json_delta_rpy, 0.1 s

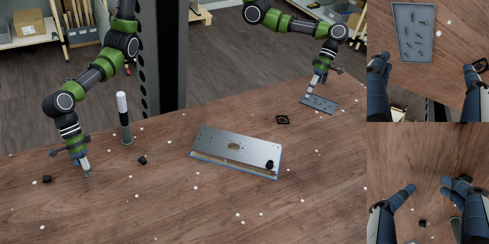R 379 -630 835, 0 1 -100, -100 0 0, 44, tips 0 -31 146, 12 30 146, -12 30 146. L 546 347 854, 0 1 -100, 25 -97 -1, 126, tips 0 75 145, 12 -74 147, -12 -74 147. Base. Camera 1125 -775 1683, -59 44 -68, 58 81 2

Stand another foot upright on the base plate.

{"right": {"position": {"x": -11.5, "y": -18.4, "z": -0.9}, "rotation": {"roll": 0.0, "pitch": 0.0, "yaw": -1.5}}}
